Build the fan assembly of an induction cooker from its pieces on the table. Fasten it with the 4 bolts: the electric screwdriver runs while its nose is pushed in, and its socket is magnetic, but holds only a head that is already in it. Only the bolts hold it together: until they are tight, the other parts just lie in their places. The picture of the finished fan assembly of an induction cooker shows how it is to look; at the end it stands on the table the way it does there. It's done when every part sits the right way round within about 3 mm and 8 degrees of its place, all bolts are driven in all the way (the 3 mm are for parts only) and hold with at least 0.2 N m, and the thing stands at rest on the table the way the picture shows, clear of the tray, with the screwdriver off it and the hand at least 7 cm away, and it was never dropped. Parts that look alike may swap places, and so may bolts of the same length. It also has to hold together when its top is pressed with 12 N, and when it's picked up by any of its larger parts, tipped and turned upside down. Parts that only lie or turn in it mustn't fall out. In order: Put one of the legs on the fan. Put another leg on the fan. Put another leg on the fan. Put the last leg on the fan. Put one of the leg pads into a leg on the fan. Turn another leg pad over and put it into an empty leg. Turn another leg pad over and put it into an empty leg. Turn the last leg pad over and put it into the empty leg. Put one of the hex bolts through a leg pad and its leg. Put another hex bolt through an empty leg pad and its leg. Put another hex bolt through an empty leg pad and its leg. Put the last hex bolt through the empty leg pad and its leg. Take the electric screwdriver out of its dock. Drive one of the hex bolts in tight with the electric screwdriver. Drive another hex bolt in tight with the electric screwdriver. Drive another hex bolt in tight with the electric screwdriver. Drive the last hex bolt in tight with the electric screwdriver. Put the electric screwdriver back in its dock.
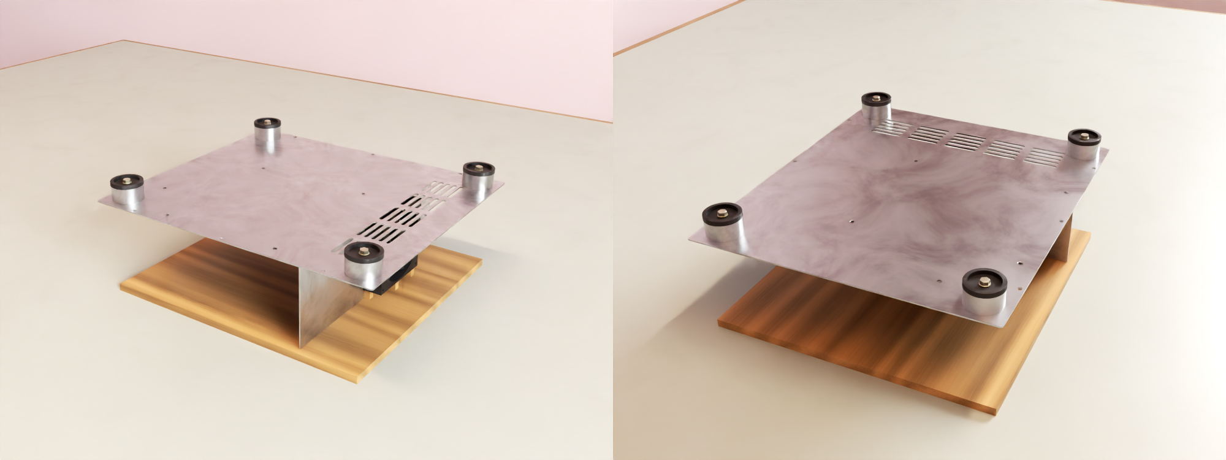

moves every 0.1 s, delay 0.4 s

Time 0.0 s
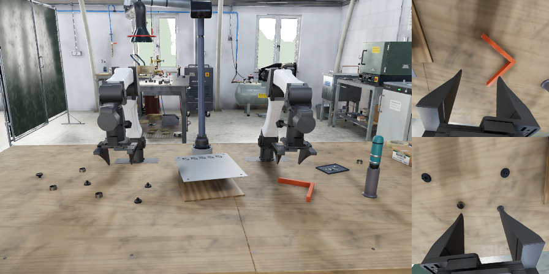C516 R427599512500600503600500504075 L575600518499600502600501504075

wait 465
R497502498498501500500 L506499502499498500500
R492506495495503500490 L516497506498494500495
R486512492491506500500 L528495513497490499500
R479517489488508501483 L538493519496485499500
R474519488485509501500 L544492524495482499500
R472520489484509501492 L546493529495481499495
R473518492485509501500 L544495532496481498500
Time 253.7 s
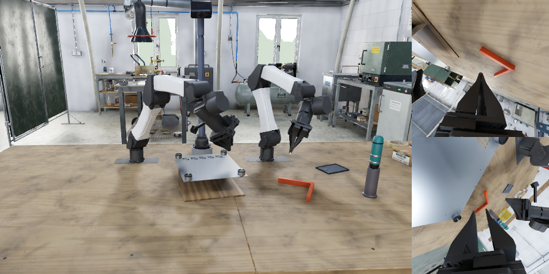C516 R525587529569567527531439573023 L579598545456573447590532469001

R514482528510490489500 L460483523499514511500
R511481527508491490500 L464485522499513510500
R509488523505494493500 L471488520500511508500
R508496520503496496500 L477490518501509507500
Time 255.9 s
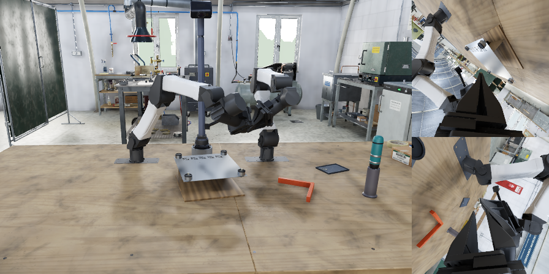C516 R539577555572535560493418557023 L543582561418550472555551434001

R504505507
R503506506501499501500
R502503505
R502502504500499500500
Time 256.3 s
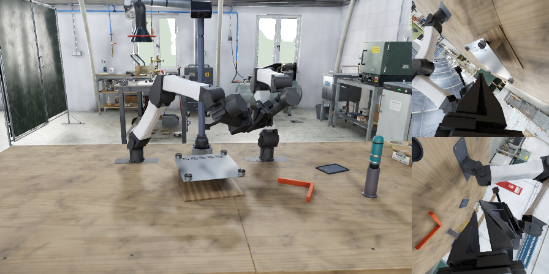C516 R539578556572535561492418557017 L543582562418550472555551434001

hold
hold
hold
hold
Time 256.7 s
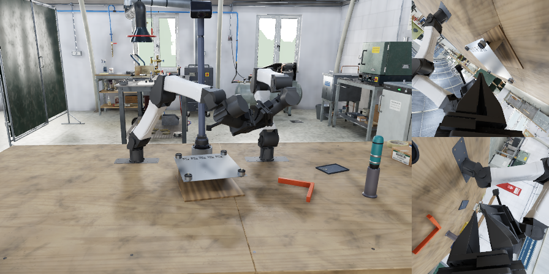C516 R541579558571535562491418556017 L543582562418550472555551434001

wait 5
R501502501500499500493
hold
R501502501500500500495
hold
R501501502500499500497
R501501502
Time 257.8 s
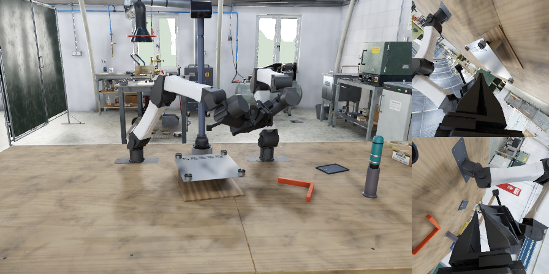C516 R540579558571535562491418557010 L543582562418550472555551434001

hold
hold
hold
hold
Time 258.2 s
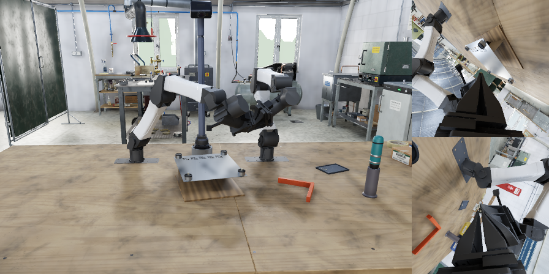C516 R541579558571535562491418557006 L543582562418550472554552434001

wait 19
L499500502501500501515
L499500502501500501513
L498500502
hold
R501501501 L499500501
R499500497 L503498501
R497497492499500501500 L507496502499500500500
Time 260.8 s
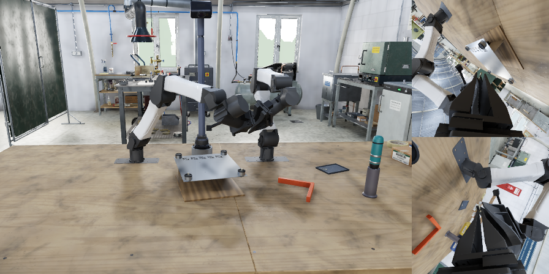C516 R541579558571535562491418557006 L543582562418550472554552434014

R495495494496500503500 L514495501499499499500
R493496498492502505500 L519497500500497498500
R493505503489503509500 L525503494503493495500
R492514506487504513500 L528510489505490493500
R490515511486503515500 L532515485507487491500
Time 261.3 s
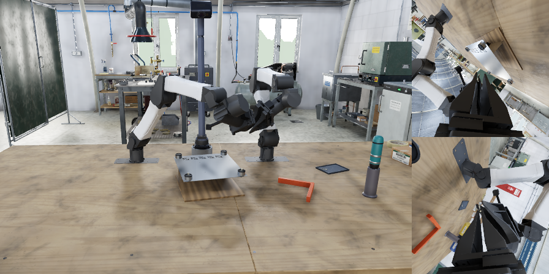C516 R539578557570537561492419558006 L546582563419551472555551435014

R488511512485503514500 L535518484508485490500
R486508510485503512500 L536518484508484489500
R484508508484503512500 L537517486508484490500
R482508505484504513500 L538517488508483490500
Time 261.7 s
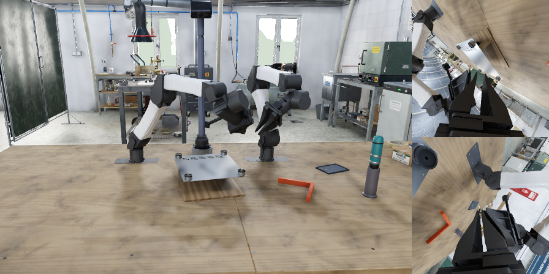C516 R537583558565557550508429570006 L556585559427560466567551446014

R481507504484504513500 L539517489509483490500
R480505502484503513500 L538516491509483491500
R479504502484503512500 L539515493508482491500
R478502500484503511500 L540514495508482491500
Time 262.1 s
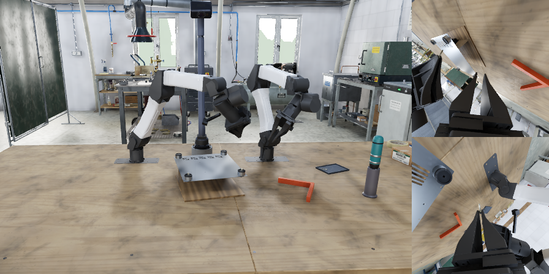C516 R532587560556576533521448583006 L570593554444572460583546467014

R478499500484503510500 L539514497508482492500
R480498499484503509500 L539514499508482492500
R481498499486503508500 L540513500507482492500
R485502499490502506500 L540513502507482492500
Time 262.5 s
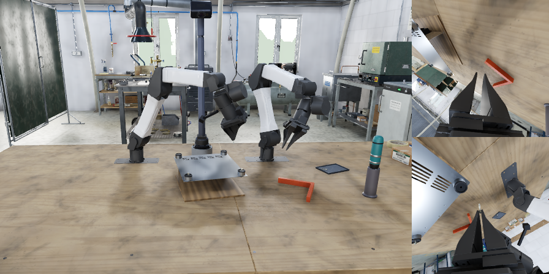C516 R525590560544589513531471591006 L584599552463583458592538492014

R490505499493501503500 L539512504508481492500
R494509500496501501500 L539511506507481492500
R497510501 L539511508507481492500
R499507501 L539511509507481492500
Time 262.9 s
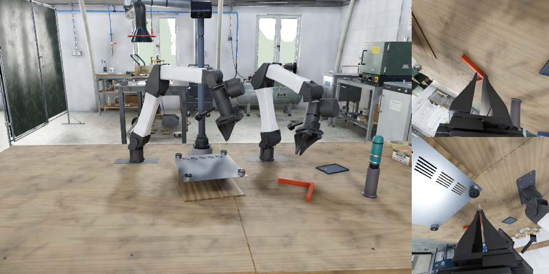C516 R520591559535594495536492593006 L598605552481590460594528517014

L538511510507481493500
R500498501499500499500 L537510512506481493500
L536509514506481493500
L533508514505483493500
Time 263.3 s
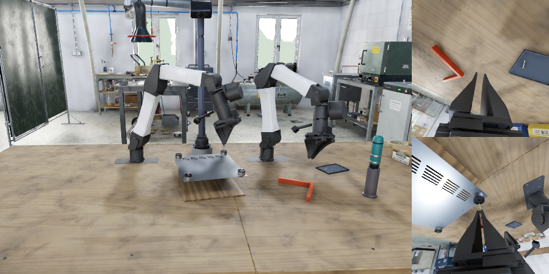C516 R518596559533594492536495593006 L612610555499595467589516542014

L528508513505485494500
L521511512504488496500
L513515510503491498500
L506518508502494499500
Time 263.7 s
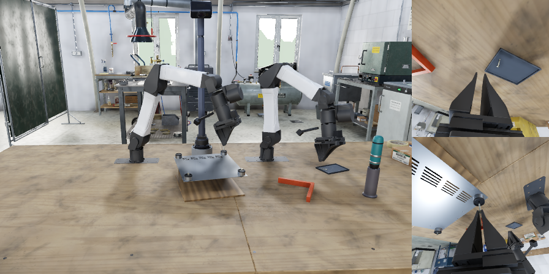C516 R518596559533594492536495593006 L625614561514596477577504563014

L501518506
L500513504
L500508502
hold
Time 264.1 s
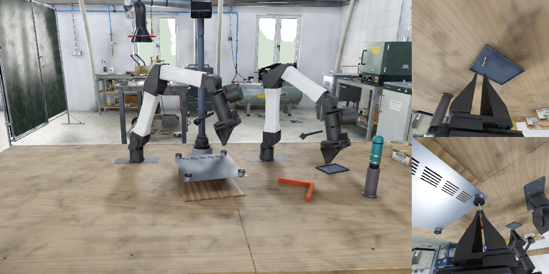C516 R518596559533594492536495593006 L631618564521596482569498572014

hold
hold
hold
hold
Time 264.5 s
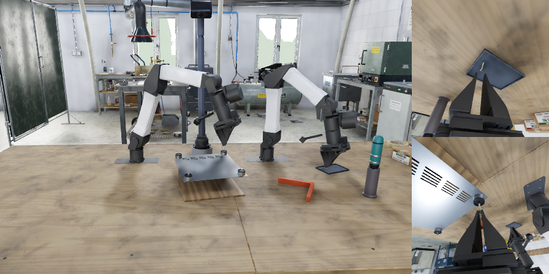C516 R518596559533594492536495593006 L631620564521596483569498572014

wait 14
L499507502501501500500
L499510502502503500500
L499511503
L500510503
L499508502
L499507501
hold
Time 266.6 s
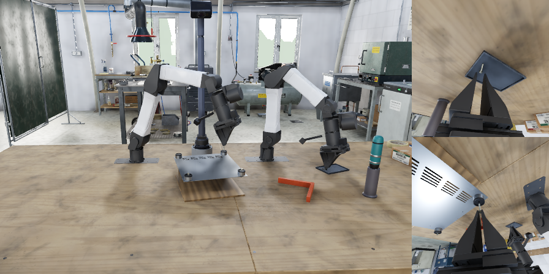C516 R518596559533594492536495593006 L631623565521596483571497571014

hold
L499504501501500501497
L499504501501500501497
L499504501501500500497
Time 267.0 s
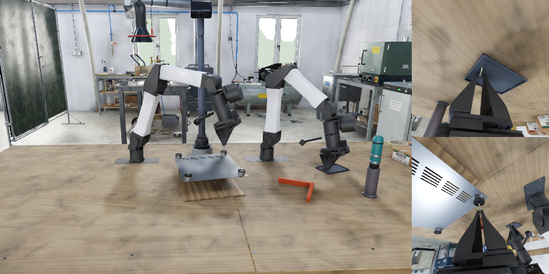C516 R518596559533594492536495593006 L631624565521596483571497571014

L500504501501500500497
L500504502
L499504502501500501497
hold
hold
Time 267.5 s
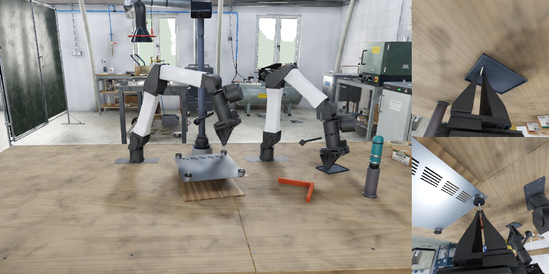C516 R518596559533594492536495593006 L631624565521596483571497571007

hold
hold
hold
L499504501501501501506
hold
L499504502
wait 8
R500498500 L500501501501500500500
R500501500500500500500 L501496499500500499500
R500502500 L504495500
R500503500 L507496501
R500504501 L511498501
L511499502500499499500
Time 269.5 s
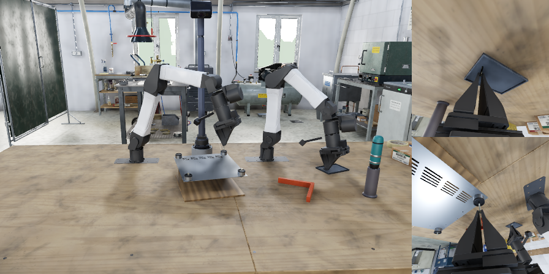C516 R518596559533594492536495593006 L631624565521596483571497570006

R499503500 L508501502
R500503500 L503503502501499501500
R500503501 L500505501
R500503500
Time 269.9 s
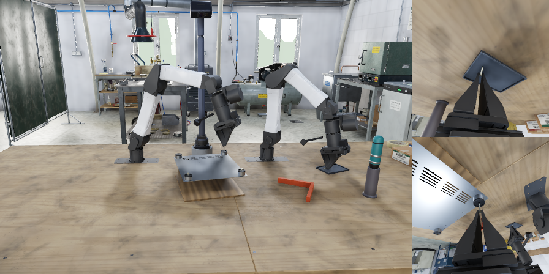C516 R518597559532594492536495593006 L633623565521596483570497571006

R500503500 L501504501
R500503500 L501504501
R500502500
hold
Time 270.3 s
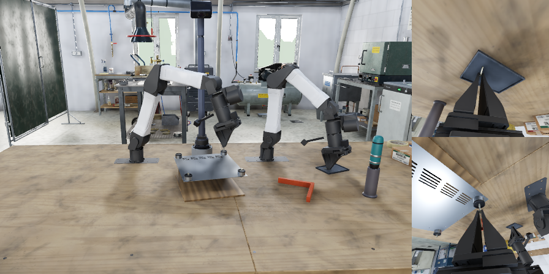C516 R518598559532594492536495593006 L633624566521596484570497571006

hold
hold
hold
hold
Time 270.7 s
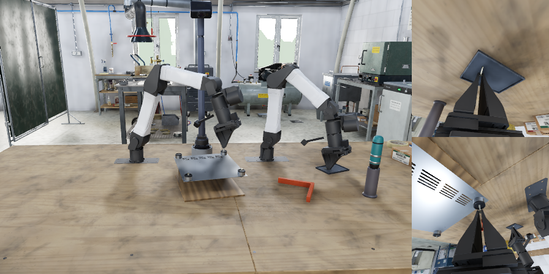C516 R518598559532594492536495593006 L633624566521596484570497571006

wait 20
R499501500499499499500
R498502500498498499500
R498502500498498499500
R499500500499499498500
R500499500499499497500
R500499500
R500500500
R500500501
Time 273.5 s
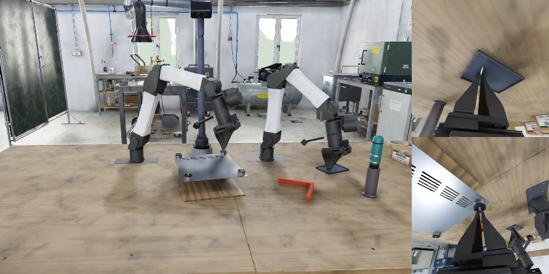C516 R518600559532594492535496594006 L633624566521596484570497571006

hold
hold
hold
hold
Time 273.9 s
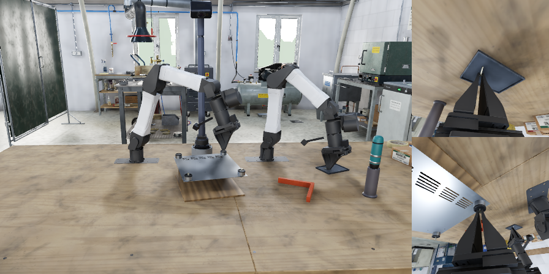C516 R518601558534594491534496594006 L633624566521596484570497571006

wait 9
R499499501499500499514 L501504500500500500515
R499499501499500499512 L501504500500500500504
hold
L499504500500500501497
hold
L499504500500500501497
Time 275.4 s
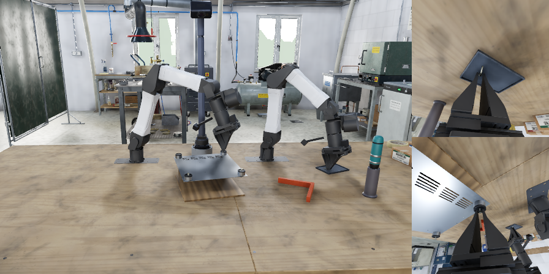C516 R518601559534593491535497594018 L634624566522596484570496571021

L499504500500500501497
hold
L499504500501500501497
hold
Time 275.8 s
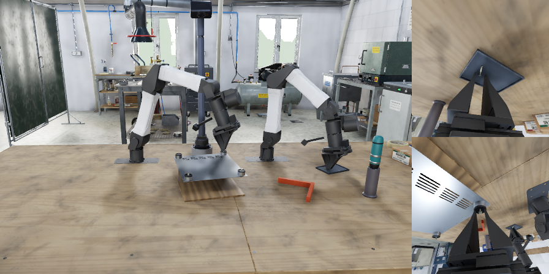C516 R518601559534593491535496594018 L634624566522596484570496571018

R500497500 L500502501500499501500
R501491500500500500500 L499492501499499499500
R502484500500500501500 L497483501497499498500
R503478498 L495479505494499495500
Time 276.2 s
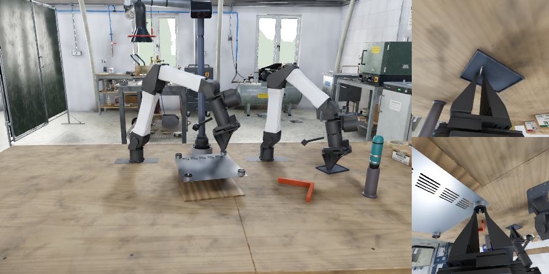C516 R518601559534593491535496594018 L634624566521596484570496571012

R502478498 L493482507492499493503
R500483499 L492492508493499493500
R500488500 L494502506495499496497
R501494500 L496511504
L498514502
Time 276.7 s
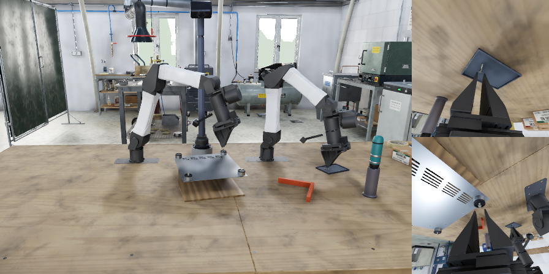C516 R518594558534593491535497594018 L632618567525594479569497572013

hold
L500505500
hold
L498503501500500501503
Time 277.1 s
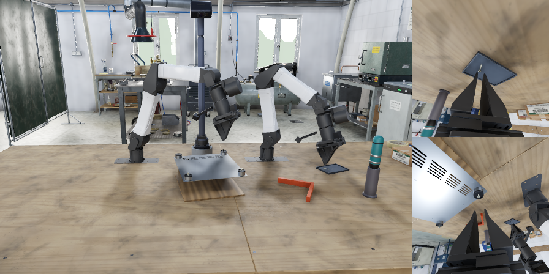C516 R518590558534594491535497594018 L630620569530592475568498573012

L498503501
L498503501500500501497
hold
hold
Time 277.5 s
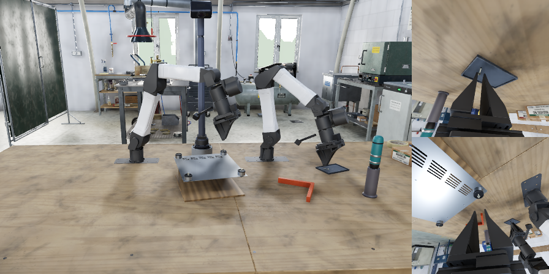C516 R518590558534594491535497594018 L631621569531592474568498573013

hold
hold
hold
L498503501500500501503
